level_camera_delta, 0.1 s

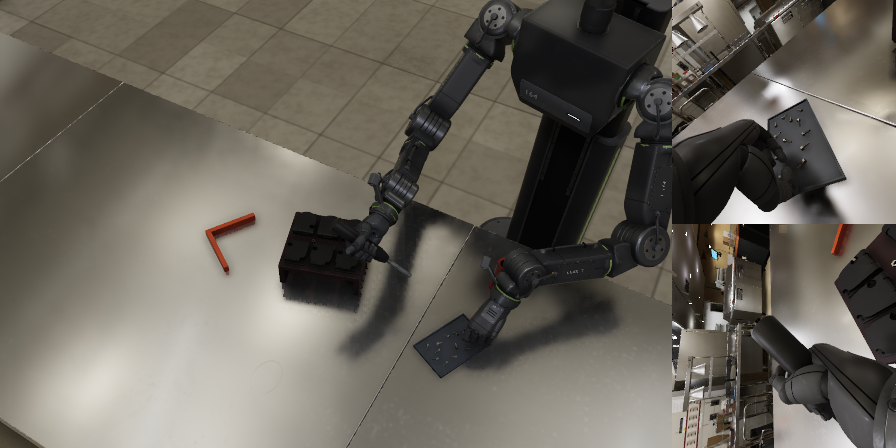R 43 1101 844, -6 -25 -97, -75 65 -12, 0, tips 30 54 86, 17 30 60, 5 28 60, -7 25 57, -17 24 56. L 300 1310 784, -9 99 8, 65 0 76, 1, tips 14 -29 91, 15 -49 92, 5 -36 62, -8 -34 56, -17 -33 50. Base. Camera 1326, 0 76 65, 100 0 0

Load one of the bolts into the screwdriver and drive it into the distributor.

R500500500501500500500t498509494i501507485m500509487r498511484l498510482 L492505507500498501499t500501500i500500500m500500500r500500500l500500500 B500500500
